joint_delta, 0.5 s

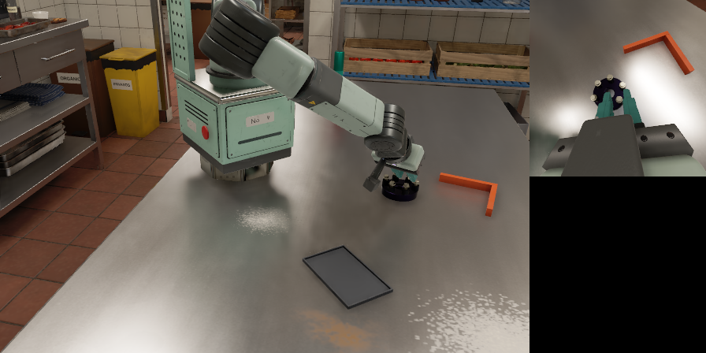R joints 124 82 58 115 -43 26 -73, 234 -375 836, 67 25 -70, 35 -94 0, 21. Camera -540 -1012 1318, 47 76 -46, 85 -53 0

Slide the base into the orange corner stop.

R340299367579503348694538
